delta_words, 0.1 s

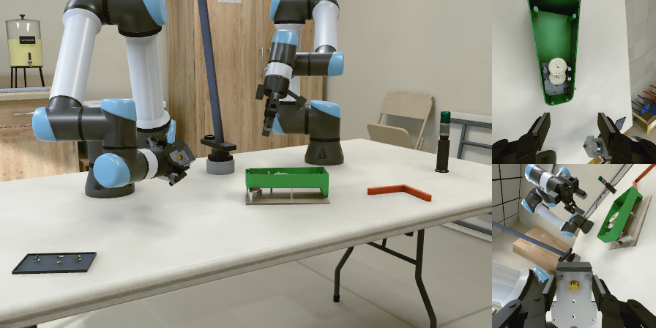R -179 296 1429, 42 8 90, 49 82 -30, 52. L 62 243 1594, -20 90 -39, 7 -39 -92, 68. Camera 452, 0 21 98, 100 0 0

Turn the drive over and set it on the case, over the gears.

R right 37 up 10 away 9 tipaway 15 ccw 1 tipleft 12 close 10 L left 38 up 2 near 11 tipnear 18 cw 1 tipleft 1
